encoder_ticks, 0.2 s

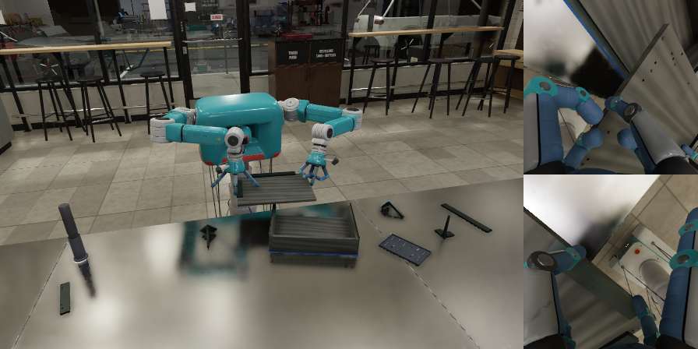R joints 98 41 -80 93 99 -88 -99, 473 -103 129, -1 -5 -100, -99 16 0, 78, tips 0 -44 123, 92 0 112, 0 47 124, -91 0 113. L joints 72 65 -58 108 -96 69 45, 524 209 125, 31 -31 -90, 91 -16 37, 6, tips 0 0 123, 19 0 91, 0 -19 91, -19 0 91. Torso joints 334. Base. Camera 1686 -274 793, -87 20 -45, 24 97 -3
3166,2512,1135,3104,3178,1051,920,78,0,-44,123,92,0,112,0,47,124,-91,0,113,2865,2792,1388,3275,956,2828,2564,6,0,0,123,19,0,91,0,-19,91,-19,0,91,334,0,0,2048

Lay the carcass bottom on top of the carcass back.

3166,2515,1143,3116,3177,1072,954,79,0,-47,123,95,0,109,0,46,123,-95,0,110,2872,2764,1389,3269,968,2816,2551,8,0,2,124,19,0,91,0,-19,91,-19,0,91,335,53,-3,2110
